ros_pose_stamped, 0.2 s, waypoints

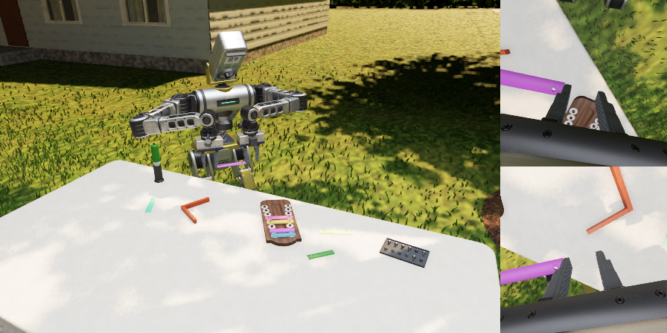R 400 -206 174, 0 -3 -100, -13 -99 3, 38. L 422 -21 174, 1 3 -100, 12 99 3, 38. Base. Camera 1755 -627 835, -82 37 -43, 42 91 -2
right_pose: {position: {x: 0.3995, y: -0.2059, z: 0.1740}, orientation: {x: 0.998, y: -0.067, z: -0.001, w: 0.013}}
right_gripper: {position: 0.0381}
left_pose: {position: {x: 0.4224, y: -0.0211, z: 0.1735}, orientation: {x: 0.063, y: 0.998, z: 0.013, w: 0.003}}
left_gripper: {position: 0.0382}
base: {forward: 0.0000, left: 0.0000, turn_left: 0.000}

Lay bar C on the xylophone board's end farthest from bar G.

right_pose: {position: {x: 0.4001, y: -0.2003, z: 0.1748}, orientation: {x: 0.998, y: -0.064, z: 0.001, w: 0.002}}
right_gripper: {position: 0.0400}
left_pose: {position: {x: 0.4214, y: -0.0259, z: 0.1745}, orientation: {x: 0.065, y: 0.998, z: 0.002, w: 0.003}}
left_gripper: {position: 0.0400}
base: {forward: 0.0089, left: 0.0000, turn_left: -0.026}
